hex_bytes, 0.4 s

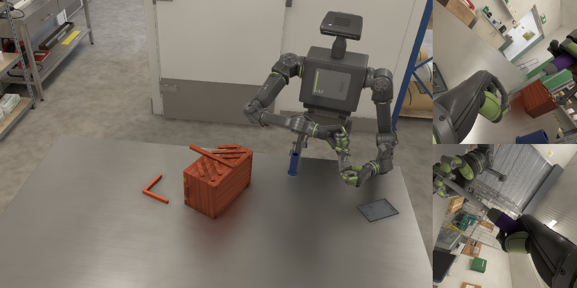R 528 1032 1348, 39 10 -92, 92 -12 38, 0, tips 35 63 103, 20 36 70, 5 35 69, -9 32 64, -21 38 54. L 544 1209 1415, -97 8 21, 21 -4 98, 0, tips 18 -41 105, 19 -53 107, 7 -45 62, -10 -43 56, -22 -42 51. Base. Camera 2090, 1 60 80, 100 -1 0

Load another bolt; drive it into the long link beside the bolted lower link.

800800800800800800FFF80080080080080080080080080080080080080080080083180680D800800800FFF800800800800800800800800800800800800800800800800800800
